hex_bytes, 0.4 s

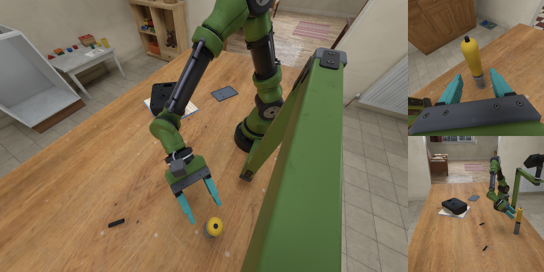R 0 374 53, 42 57 -71, -87 2 -50, 62. Camera 537, 0 81 59, 100 0 0

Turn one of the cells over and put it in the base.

7867C55DC7B7562A04566
